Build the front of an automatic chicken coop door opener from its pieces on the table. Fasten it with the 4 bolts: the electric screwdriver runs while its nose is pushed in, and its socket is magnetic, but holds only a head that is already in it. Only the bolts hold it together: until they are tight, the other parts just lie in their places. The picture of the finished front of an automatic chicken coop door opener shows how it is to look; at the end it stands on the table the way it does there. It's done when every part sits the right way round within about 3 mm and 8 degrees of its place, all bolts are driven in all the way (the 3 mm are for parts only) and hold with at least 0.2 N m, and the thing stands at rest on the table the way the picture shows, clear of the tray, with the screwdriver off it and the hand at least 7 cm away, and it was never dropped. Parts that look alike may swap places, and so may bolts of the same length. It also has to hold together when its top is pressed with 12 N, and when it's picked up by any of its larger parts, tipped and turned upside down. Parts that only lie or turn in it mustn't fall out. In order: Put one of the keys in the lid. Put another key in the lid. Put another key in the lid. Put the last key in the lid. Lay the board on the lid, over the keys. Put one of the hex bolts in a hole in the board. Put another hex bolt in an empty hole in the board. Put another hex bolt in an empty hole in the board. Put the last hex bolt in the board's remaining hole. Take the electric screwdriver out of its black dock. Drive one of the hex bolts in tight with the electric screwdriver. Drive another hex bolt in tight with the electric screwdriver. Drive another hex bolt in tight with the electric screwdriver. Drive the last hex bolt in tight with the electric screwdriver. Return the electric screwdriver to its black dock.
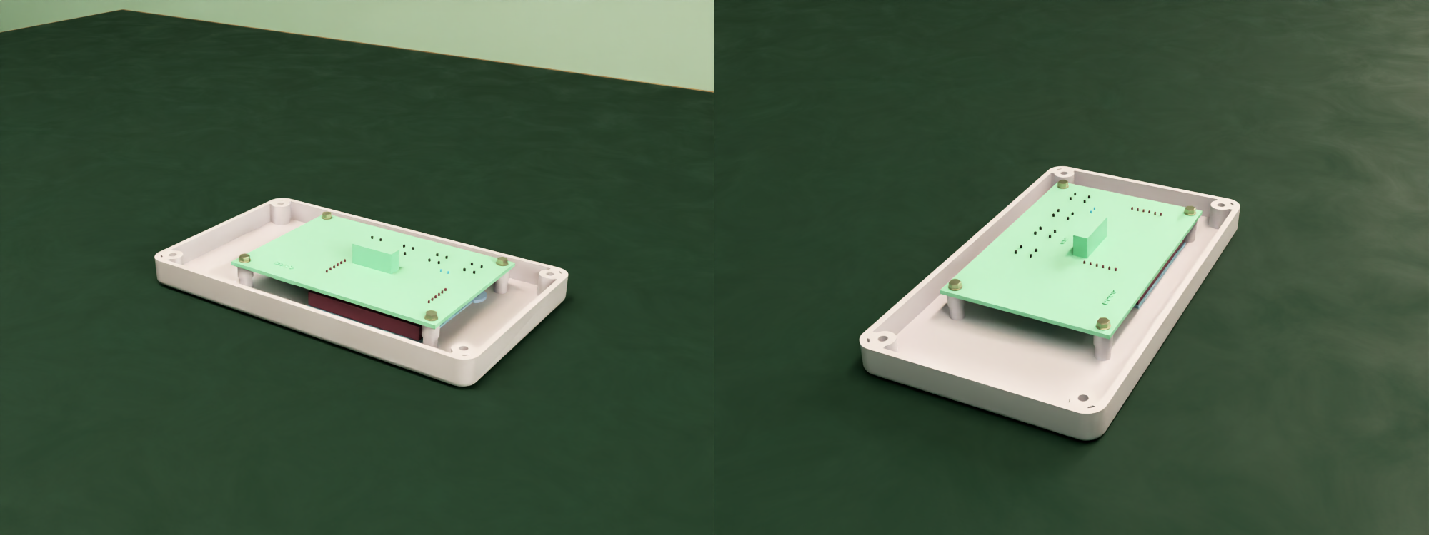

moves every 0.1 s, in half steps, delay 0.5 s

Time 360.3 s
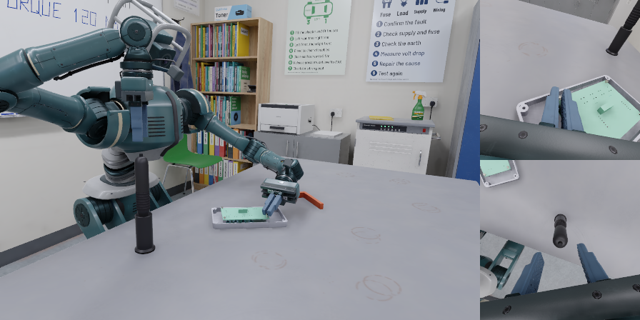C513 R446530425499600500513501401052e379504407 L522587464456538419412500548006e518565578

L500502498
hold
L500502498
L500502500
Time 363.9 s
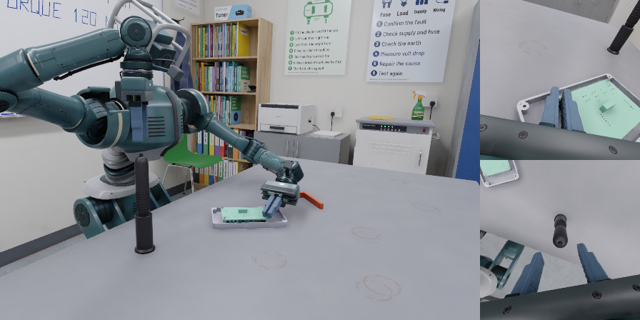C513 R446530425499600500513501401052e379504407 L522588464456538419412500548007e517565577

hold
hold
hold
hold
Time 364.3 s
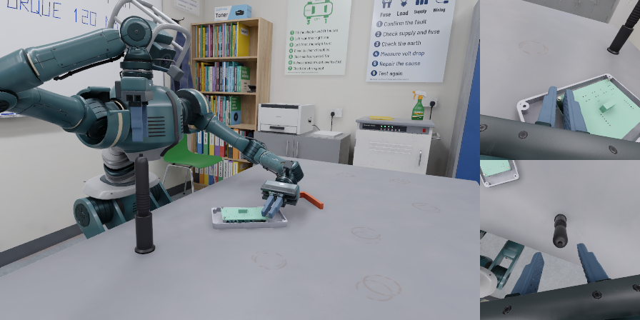C513 R446530425499600500513501401052e379504407 L522588464456538419412500548012e517565577

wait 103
L500492500
L502480500
L505468507
L510462517500500500503
L516460538509494509500
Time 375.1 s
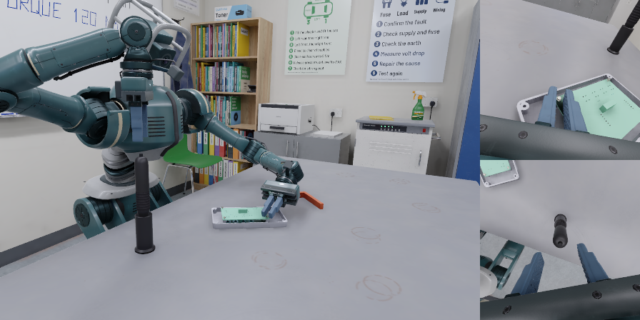C513 R446530425499600500513501401052e379504407 L522588464456538419412500548012e517565577

L522468559524484523500
L523482573538474538500
L524494579549464549503
L526502581553458554503
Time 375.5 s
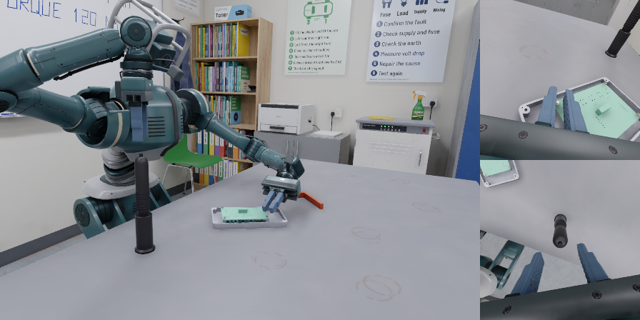C513 R446530425499600500513501401052e379504407 L523582465456538419412500548012e519563579

L526506583553454554497
L524508583551450553500
L522508583551446551500
L522506581549444549500
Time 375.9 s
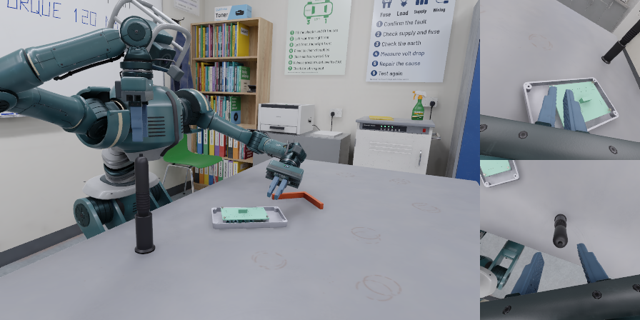C513 R446530425499600500513501401052e379504407 L527578477459546421409474532012e522557588

L524504581547442547500
L526504583546438545500
L526504583546436543500
L524504583544434541500
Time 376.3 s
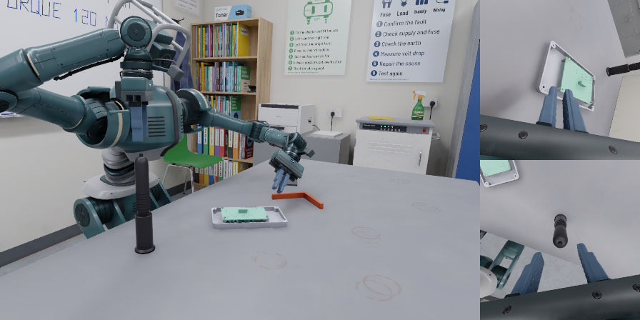C513 R446530425499600500513501401052e379504407 L533579495465561429424437484011e523547602

L522506583542432539500e482464540
L521504585539430536500
L523504585537426532500
L521506585537426530500
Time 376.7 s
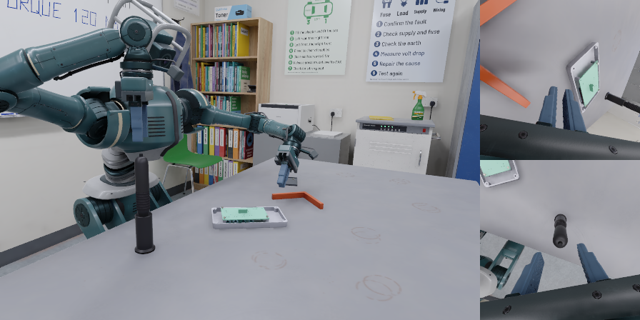C513 R446530425499600500513501401052e379504407 L539580512472574438465432435011e521539613

L521504585535424528500
L523502585532422525500
L525504585532418523500
L526502583528418519500
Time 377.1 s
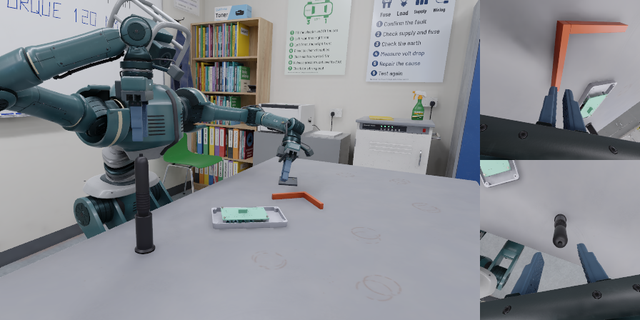C513 R446530425499600500513500401052e379503407 L544581531479584450522454414011e517531622

L524502583526418517500
L523502585525416515500
L527500585523416510500
L527500585521416506500
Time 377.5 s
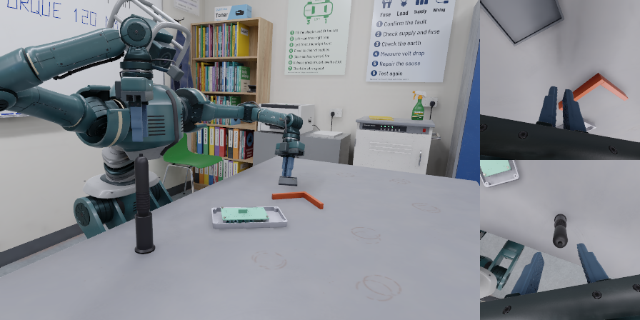C513 R446530425499600500513501401052e379503407 L549582549488592462573483434011e511528630

L524500581520416504500
L519506566516430504500
L513516548512448501500
L507526529506468499500
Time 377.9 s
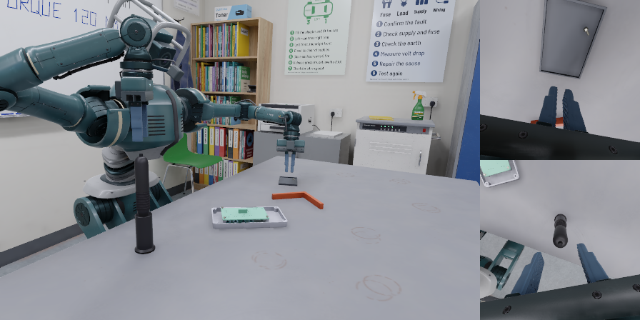C513 R446530425499600500513501401052e379503407 L554583567496597475599501487011e506526636

L503536512
L502534504
L502526500
L500514500
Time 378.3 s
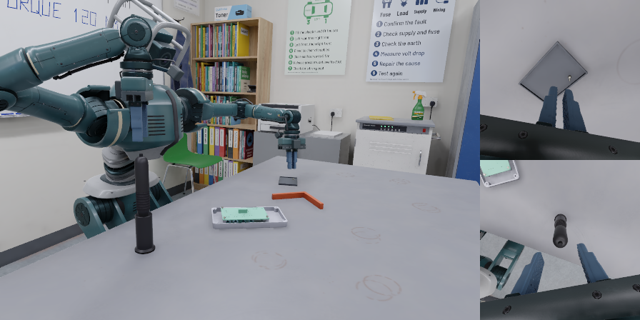C513 R446530425499600500513501401052e379503407 L558583583504599488591502541011e502525640

L498506500500500500500
hold
hold
hold
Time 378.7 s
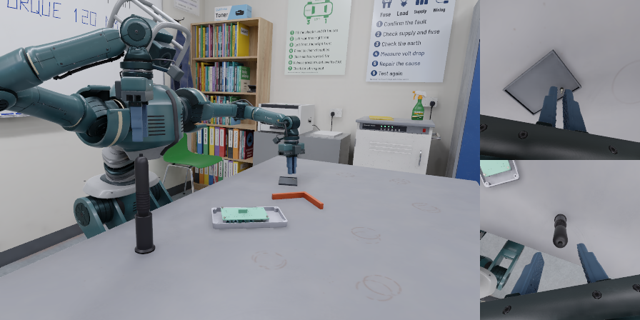C513 R446530425499600500513501401052e379503407 L559590585505599490587500550011e501526640

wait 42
L502502502500498500500
L504504502500496500500
L504506502
L502506502500496500500
L502508502
L502508502
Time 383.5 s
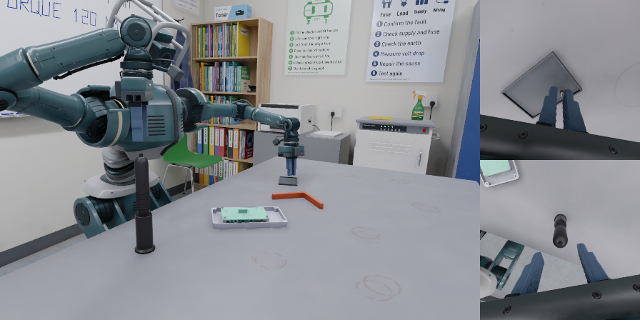C513 R446530425499600500513501401052e379503407 L559591585505599490587500550011e501526640

L500508500
L500506500
L500504500
L500504500
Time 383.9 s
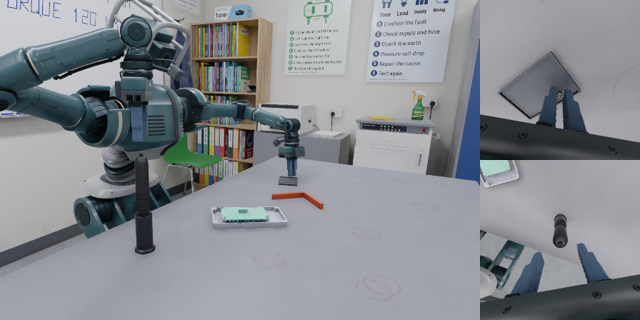C513 R446530425499600500513501401052e379503407 L559592586506599490585500552011e501526640

L498504500
L500504500
L500504500
hold
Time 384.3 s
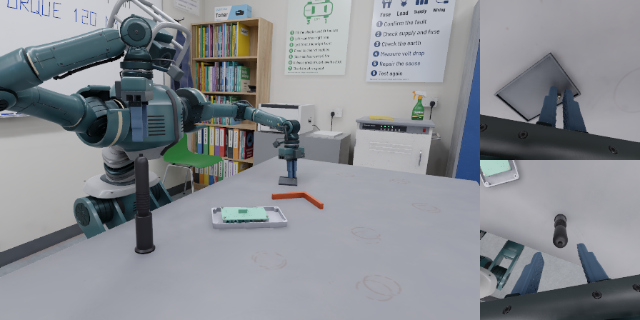C513 R446530425499600500513501401052e379503407 L560594586506599490585500553011e501527640

L500502500
L500502500
L500504500
hold
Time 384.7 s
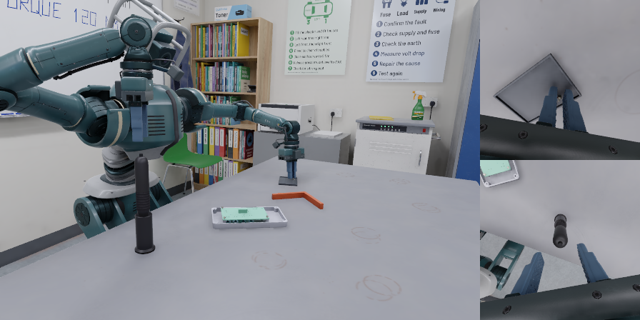C513 R446530425499600500513501401052e379503407 L559595586506599490585500553011e501527640

L502502500
L502504500
L500500500
hold
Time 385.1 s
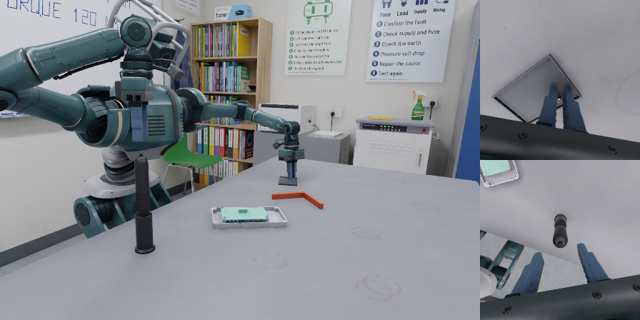C513 R446530425499600500513501401052e379503407 L559595586506599490585500553011e502527640

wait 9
L500500500500500500496
hold
L502500500500500500497
hold
hold
hold
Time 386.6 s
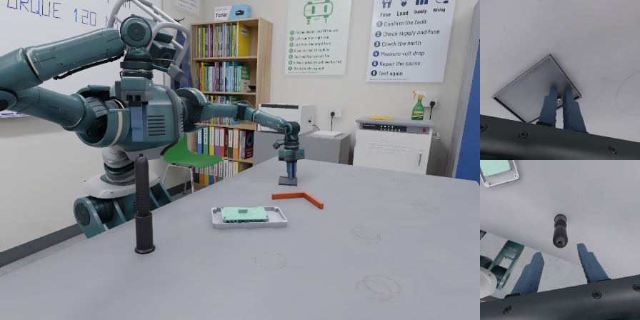C513 R446530425499600500513501401052e379503407 L560595586506599490585500553011e502527640

hold
hold
hold
hold
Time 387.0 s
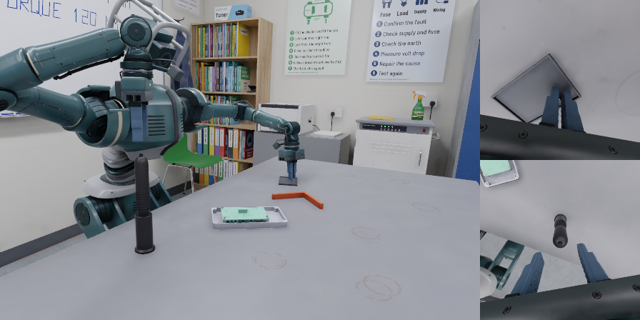C513 R446530425499600500513501401052e379503407 L560595586506599490585500553006e502527640

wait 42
L498484500
L496464500
L496448498
L497442490500504502500
L491450471496530502500
L483468454490562501500
L476486439484580498500
L473498431480584496500
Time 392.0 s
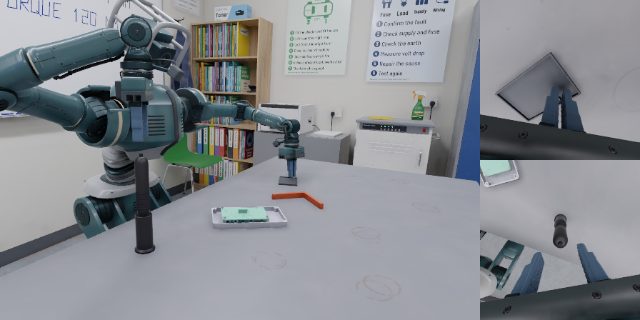C513 R446530425499600500513501401052e379503407 L559592586506599490585500553006e501526640

L471502427477586494500
L471502427475586489500
L473500427475584485500
L473500429474582483500
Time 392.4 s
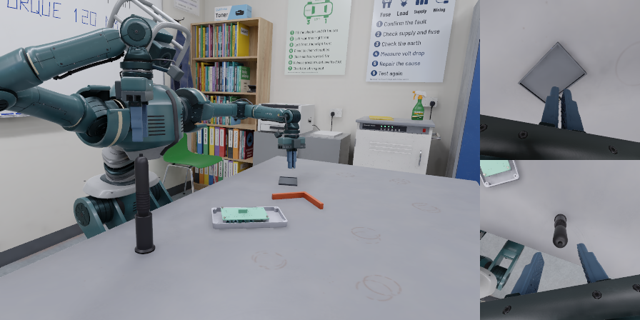C513 R446530425499600500513501401052e379503407 L557582580503599486595502532006e502525640

L473498427470582481500e518504482
L473498427468582477500
L473496427466580474500
L473494429467578472500
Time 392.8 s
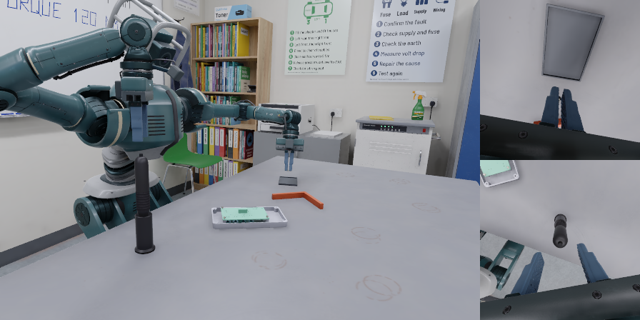C513 R446530425499600500513501401052e379503407 L552582565493596471595498470006e505527637

L475494431465574468500
L473496429461574466500
L473498429459572464500
L475498429458568461500
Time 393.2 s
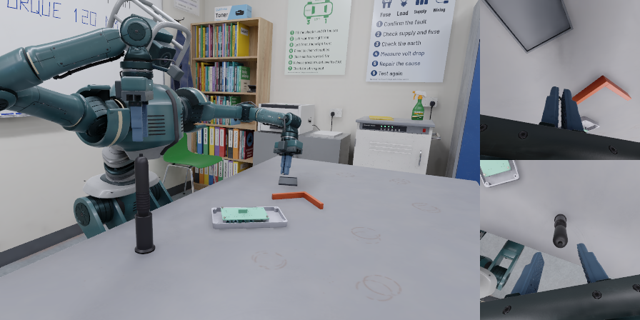C513 R446530425499600500513500401052e379503407 L546581550485590458560475424006e509528633

L475496431456566459500
L475496429454564457500
L473496429454562455500e516528465
L473496429453558453500
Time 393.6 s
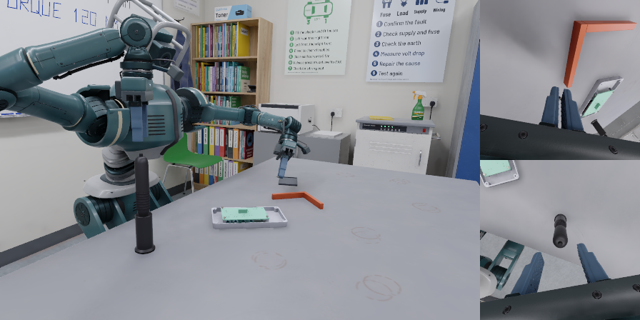C513 R446530425499600500513501401052e379503407 L540580534477581447505446416006e513532628

L475494429451556451500
L475494429449554449500
L473494429447550446500
L473496431445546446500
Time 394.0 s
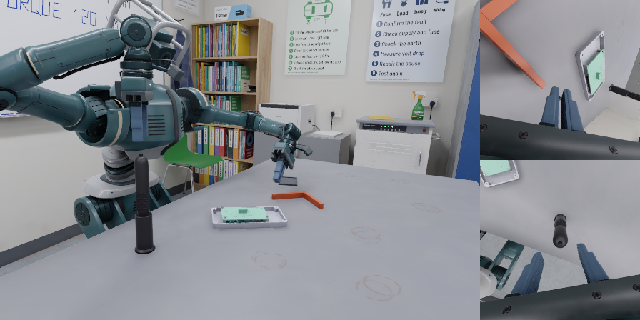C513 R446530425499600500513501401052e379503407 L535579519470570435451430448006e516538621

L474496437449542447500
L478498441451536449500
L481506452464526462500
L484518464480514480500
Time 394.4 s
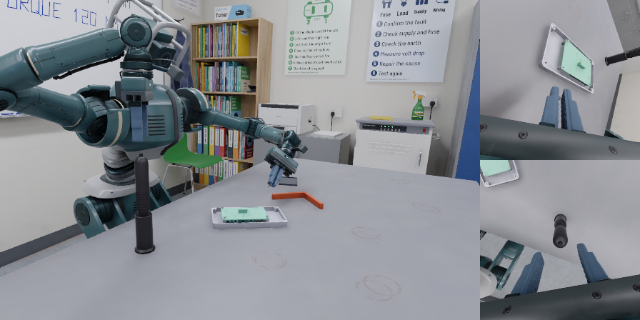C513 R446530425499600500513501401052e379503407 L529578504463557427417445500006e518546613

L487528474491506491500
L490536481
L493530489
L498520496
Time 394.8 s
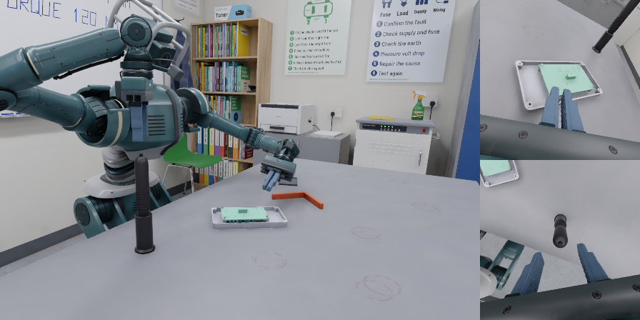C513 R446530425499600500513500401052e379503407 L523577490458542420410488541006e518556603

L500510500
L500504500
hold
L500500500
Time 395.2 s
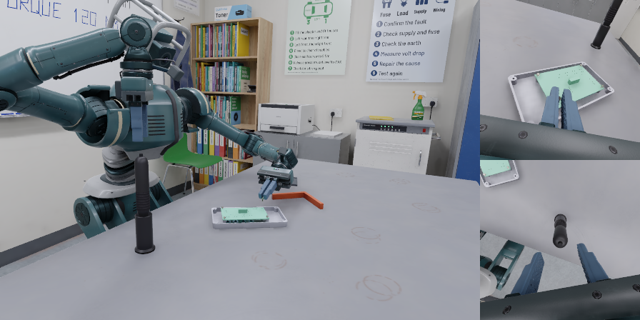C513 R446530425499600500513500401052e379503407 L520582484456538419412500548006e516562598

hold
hold
hold
hold
hold
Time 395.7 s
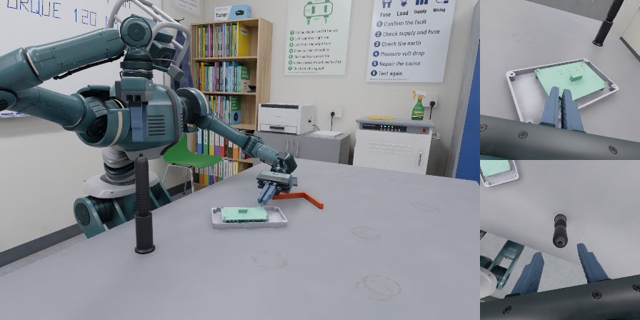C513 R446530425499600500513501401052e379503407 L519585483456539419412500548006e516563598

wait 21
L502502498
L502504498
L500504498
L500504500
hold
L500502500
L500504500
hold
L500502500
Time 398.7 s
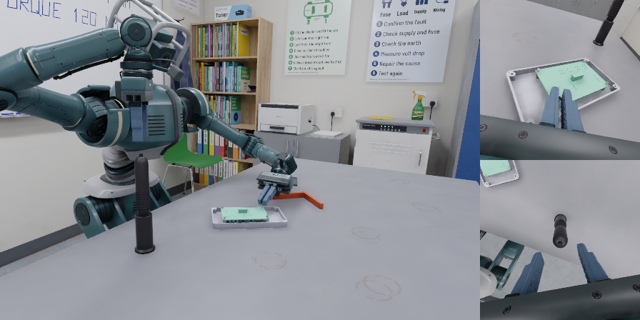C513 R446530425499600500513501401052e379503407 L520586483456539419412500548006e516563597

L500502500
hold
L500502500
L500502500
